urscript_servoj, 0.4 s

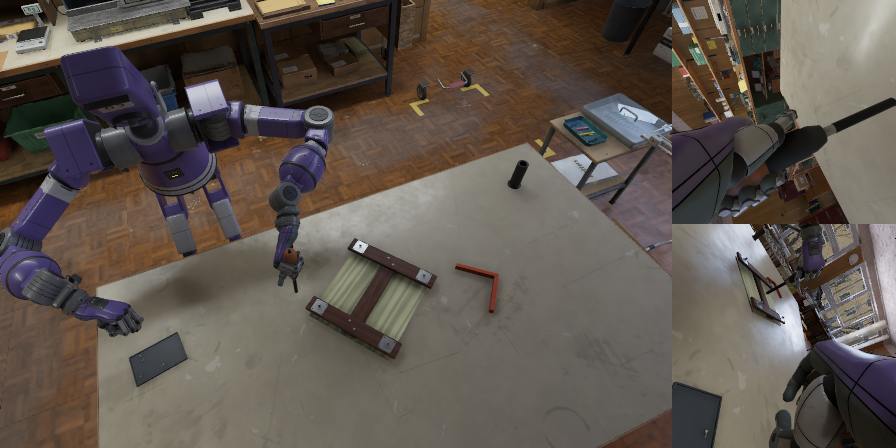R joints 70 56 -33 108 82 -56 -48, 559 -192 177, 46 4 -89, 26 95 18, 4, tips 17 33 107, 18 61 108, 7 44 74, -10 40 66. L joints 108 70 -83 115 33 -36 -20, 627 276 245, 81 40 -42, -40 91 8, 0, tips 65 -96 79, 21 -29 72, 5 -26 64, -11 -25 57. Torso joints 383. Base. Camera 1136 202 1119, -58 19 -79, 37 93 -5
servoj([1.2207, 0.9821, -0.5818, 1.8886, 1.4304, -0.9827, -0.8312]) # right
rq_move(243) # right
set_thumb([0.017, 0.033, 0.107]) # right
set_index([0.018, 0.061, 0.108]) # right
set_middle([0.007, 0.044, 0.074]) # right
set_ring([-0.010, 0.040, 0.066]) # right
servoj([1.8908, 1.2195, -1.4467, 2.0002, 0.5741, -0.6316, -0.3424]) # left
rq_move(255) # left
set_thumb([0.065, -0.096, 0.079]) # left
set_index([0.021, -0.029, 0.072]) # left
set_middle([0.005, -0.026, 0.064]) # left
set_ring([-0.011, -0.025, 0.057]) # left
set_torso([0.383])
set_base([0.000, 0.000, 0.0000])

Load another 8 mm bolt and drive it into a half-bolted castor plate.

servoj([1.2818, 0.9528, -0.6237, 1.9307, 1.2007, -1.0993, -0.3829]) # right
rq_move(242) # right
servoj([1.7327, 1.2751, -1.4076, 1.9996, 0.2845, -0.5968, -0.1639]) # left
set_thumb([0.064, -0.096, 0.080]) # left
set_index([0.021, -0.030, 0.069]) # left
set_middle([0.006, -0.029, 0.061]) # left
set_ring([-0.012, -0.027, 0.053]) # left
